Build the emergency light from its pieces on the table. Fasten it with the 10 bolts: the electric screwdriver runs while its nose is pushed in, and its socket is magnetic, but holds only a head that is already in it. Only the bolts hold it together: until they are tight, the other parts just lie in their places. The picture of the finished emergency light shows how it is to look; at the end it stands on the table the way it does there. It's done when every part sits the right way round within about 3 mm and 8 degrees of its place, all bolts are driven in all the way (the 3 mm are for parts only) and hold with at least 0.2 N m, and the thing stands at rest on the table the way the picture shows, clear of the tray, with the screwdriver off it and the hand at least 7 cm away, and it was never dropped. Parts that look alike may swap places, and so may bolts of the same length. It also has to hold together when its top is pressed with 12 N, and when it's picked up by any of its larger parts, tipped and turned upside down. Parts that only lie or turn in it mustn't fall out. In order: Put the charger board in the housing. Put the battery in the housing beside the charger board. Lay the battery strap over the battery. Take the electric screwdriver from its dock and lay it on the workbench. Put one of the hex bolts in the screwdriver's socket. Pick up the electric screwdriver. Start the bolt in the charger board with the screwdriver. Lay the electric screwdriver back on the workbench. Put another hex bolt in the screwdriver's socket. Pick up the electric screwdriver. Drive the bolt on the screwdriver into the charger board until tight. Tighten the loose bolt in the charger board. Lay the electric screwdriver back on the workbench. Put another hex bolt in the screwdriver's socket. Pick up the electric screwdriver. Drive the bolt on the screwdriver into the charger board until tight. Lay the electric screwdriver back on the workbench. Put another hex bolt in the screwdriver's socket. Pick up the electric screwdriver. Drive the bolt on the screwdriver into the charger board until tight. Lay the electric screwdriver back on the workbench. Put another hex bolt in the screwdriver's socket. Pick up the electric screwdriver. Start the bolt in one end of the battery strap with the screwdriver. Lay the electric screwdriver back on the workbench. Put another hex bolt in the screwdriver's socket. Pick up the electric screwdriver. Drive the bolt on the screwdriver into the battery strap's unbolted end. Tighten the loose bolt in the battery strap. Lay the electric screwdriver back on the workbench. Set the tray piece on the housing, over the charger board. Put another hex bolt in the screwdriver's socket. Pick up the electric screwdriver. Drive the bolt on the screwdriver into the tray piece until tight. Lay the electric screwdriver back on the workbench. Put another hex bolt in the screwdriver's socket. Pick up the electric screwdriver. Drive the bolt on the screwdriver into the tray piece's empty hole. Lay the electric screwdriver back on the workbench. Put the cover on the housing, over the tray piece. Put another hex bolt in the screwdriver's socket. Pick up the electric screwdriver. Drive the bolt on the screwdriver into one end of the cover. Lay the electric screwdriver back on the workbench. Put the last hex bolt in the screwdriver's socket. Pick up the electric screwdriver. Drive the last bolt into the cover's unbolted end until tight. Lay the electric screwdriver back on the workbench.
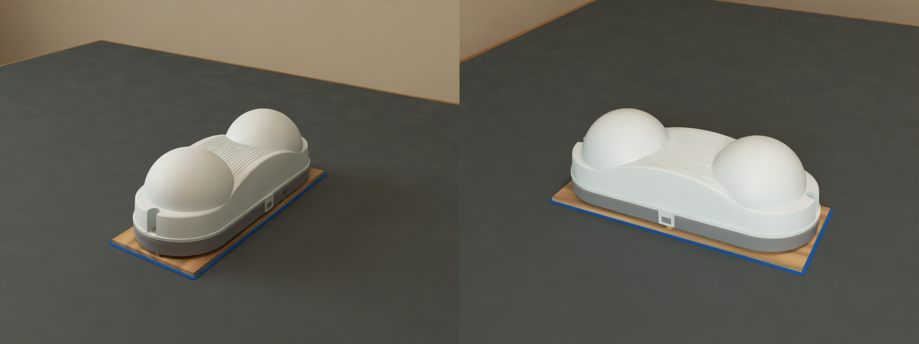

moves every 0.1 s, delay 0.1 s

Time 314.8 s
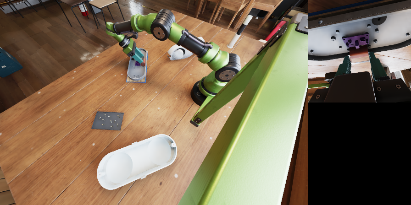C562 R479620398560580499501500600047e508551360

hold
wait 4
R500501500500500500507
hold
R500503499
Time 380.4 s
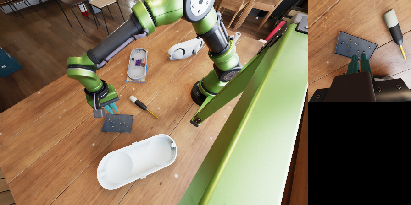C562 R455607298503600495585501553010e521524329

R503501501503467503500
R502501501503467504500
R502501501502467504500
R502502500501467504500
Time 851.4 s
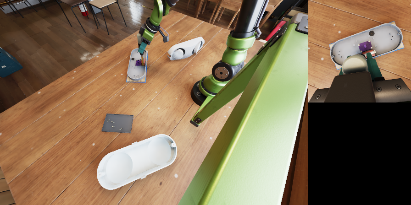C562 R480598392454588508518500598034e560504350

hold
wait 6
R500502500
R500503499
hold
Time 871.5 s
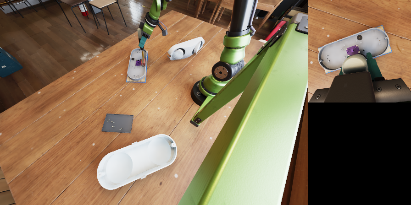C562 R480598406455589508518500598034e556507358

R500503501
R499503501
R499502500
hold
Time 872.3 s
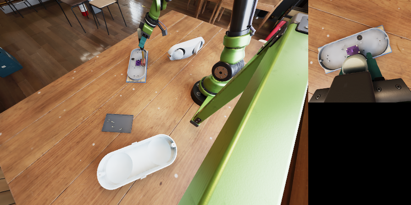C562 R480598406456589508518500598034e556507358

hold
hold
hold
hold
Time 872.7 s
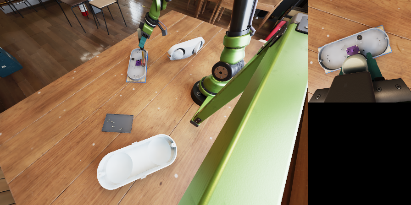C562 R480598406456589508518500598034e556507358

hold
R500503500
R500504500
hold
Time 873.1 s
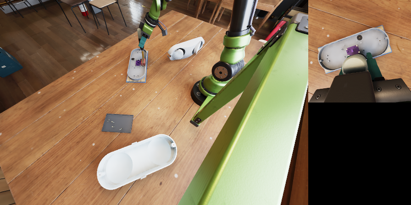C562 R480598406456589508518500598034e556507358

R500504499
R500505500
hold
hold
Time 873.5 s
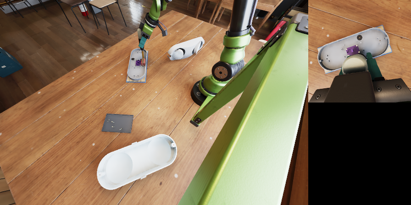C562 R480599406456589508518500598034e556507358

hold
R500504499
R500505499
hold
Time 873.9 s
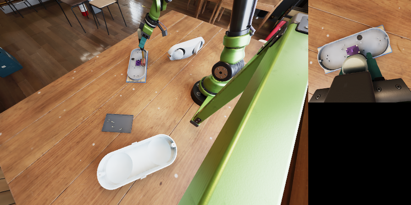C562 R480599406456589508518500598034e556507358

hold
hold
hold
R500505500
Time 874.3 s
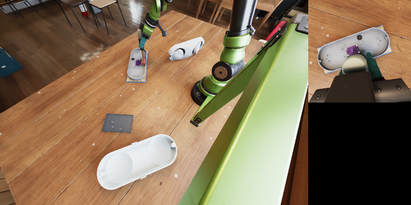C562 R480599406456589508518500598034e556507358

hold
hold
hold
R500505500
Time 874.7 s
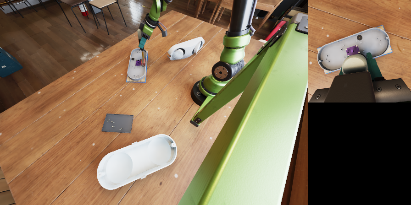C562 R480599406455589508518500598034e556507358

hold
hold
hold
R501505499500501500500
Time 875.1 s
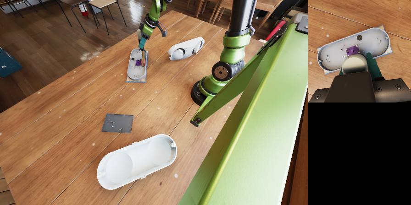C562 R480600406455589508518500598034e556507359

hold
hold
hold
hold
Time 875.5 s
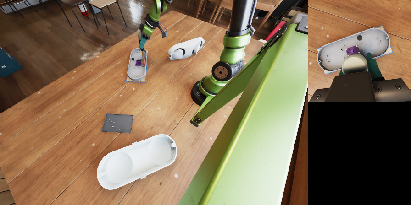C562 R480600406455589509518500598034e556507358

hold
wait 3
Re501502506
hold
hold
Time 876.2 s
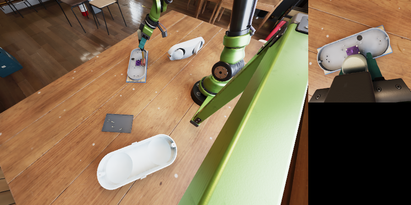C562 R480600406455589509518500598034e557507359

hold
hold
hold
hold
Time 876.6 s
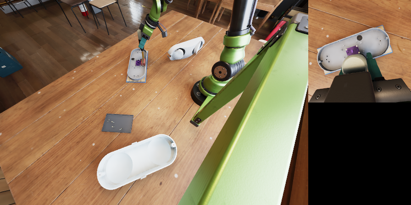C562 R480600406455589509518500598034e557507359

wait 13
R500499500
R500492500
R500484499500500499500
R501473497499500498500
R501474488497501495500
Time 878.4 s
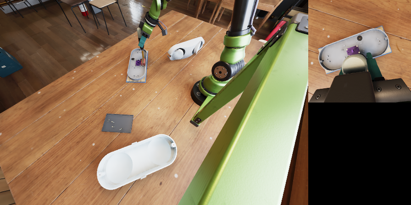C562 R480596406456589509518500598034e558507358

R501482479495503491500
R502492469494504486500
R503502459491505482500
R503509452490506479500
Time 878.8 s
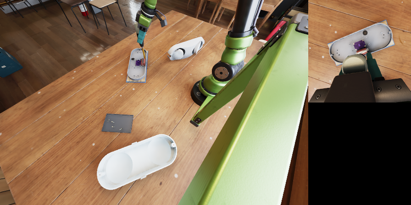C562 R480588396469595503522504597034e557505353

R503513449489507477500
R503515448489507476500
R503517447489506476500
R502518447489506477500
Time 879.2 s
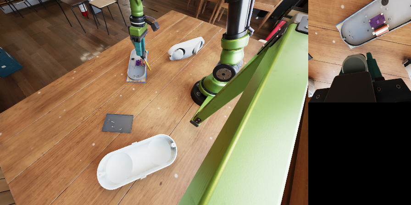C562 R482594374502599489534510593034e547508353

R503518449488507477500
R503518449488507477500
R502518449489506477500
R502518449489506478500
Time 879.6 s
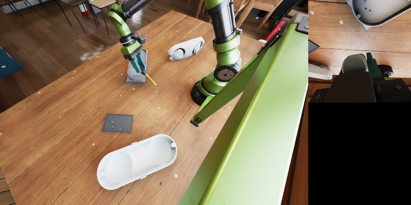C562 R483602351535589470547511587034e532518354

R502519451489507478500
R501519453490506479500
R500518456491506481500
R500516464492505483500
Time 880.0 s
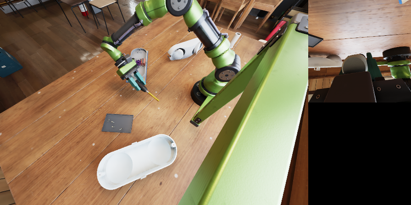C562 R484611329559566453558506581034e517532353

R500516472493504486500
R500517480495503491500
R500519488497502495500
R499520494499501497500
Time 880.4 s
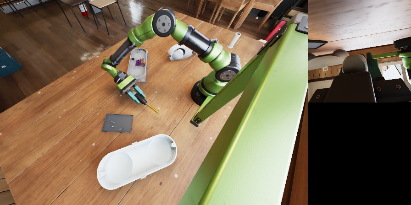C562 R484618316568547444564501577034e508546351

R499521497
R499518499
R499513501
R499508501
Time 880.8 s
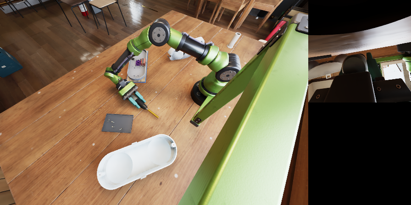C562 R483627314569545443564500577034e505553351

R500505500
hold
R500504501
hold
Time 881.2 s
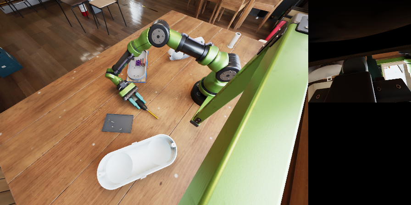C562 R483629314568546443565499576034e504553351

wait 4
R500504501498499499514
hold
hold
hold
R500504500
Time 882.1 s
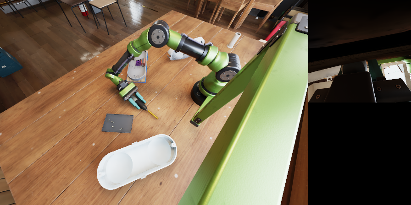C562 R483629315568545443565499576045e504554351

hold
hold
hold
hold
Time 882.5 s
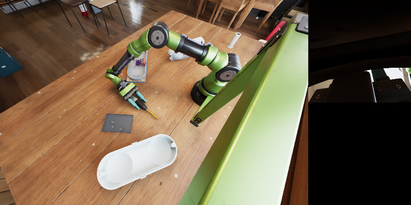C562 R483629315569544442564500577047e504555351

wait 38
R498503499
R495501501
R491498505
R487494510501501501500
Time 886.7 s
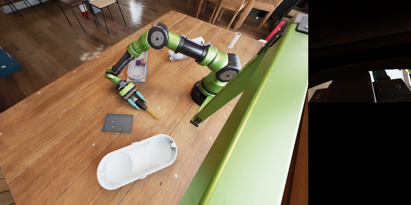C562 R482629315569544443564500577048e504556351

R486488513
R487482514501502500500
R491477515503504499500
R498471517505507497500
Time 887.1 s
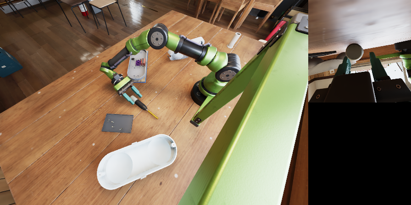C562 R476623321568545441566499575048e504557353

R506467519508510495500
R514467524511514493500
R520470528513517492518
R523473531515520490500
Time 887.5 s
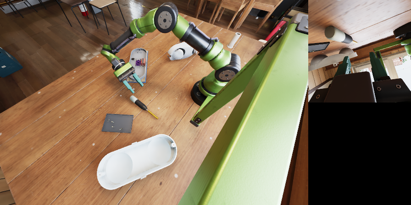C562 R480608331560548436578483561048e510544357

R524476533516521489500
R525479534516522489500
R526480536517523489500
R527481537518523489500
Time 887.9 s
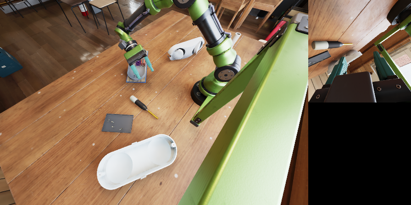C562 R491598345546556431588459525066e523526358

R528483538518523488500
R528485538518523488500
R528486539518523489500
R528486540518523489500
